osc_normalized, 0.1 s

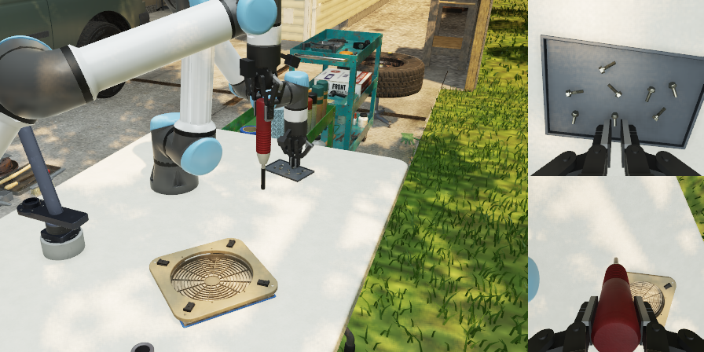R 434 247 354, 0 1 -100, 85 -53 0, 35. L 365 683 29, 0 3 -100, -99 16 0, 9. Camera 871 -792 732, -35 83 -44, 92 39 1

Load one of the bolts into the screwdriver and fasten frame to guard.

[0.000, 0.000, 0.000, 0.000, 0.000, 0.000, 0.40, 0.000, 0.000, 0.000, 0.000, 0.000, 0.000, 1.00]
